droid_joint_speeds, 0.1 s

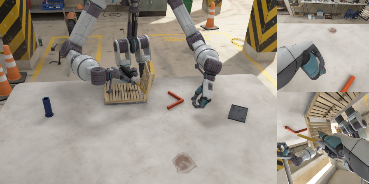R joints 8 37 -2 101 -58 91 -31, 493 -206 236, 35 89 30, -70 46 -55, 0, tips 85 117 98, 31 59 101, 7 49 87. L joints 38 19 -32 81 47 -63 25, 719 27 57, -25 -47 -85, -97 18 18, 0, tips 24 -49 133, 28 -65 135, 9 -54 84. Torso joints 561. Base. Camera 1711 -815 966, -75 37 -54, 44 90 0

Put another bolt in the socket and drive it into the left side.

[0.00, 0.00, 0.00, 0.00, 0.00, 0.00, 0.00, 1.00, 0.000, 0.000, 0.000, 0.000, 0.000, 0.000, 0.000, 0.000, 0.000, 0.03, -0.14, -0.01, -0.19, 0.62, -0.09, -0.57, 1.00, 0.000, 0.000, 0.000, 0.000, 0.000, 0.000, 0.000, 0.000, 0.000, 0.000, 0.000, 0.000, 0.00]
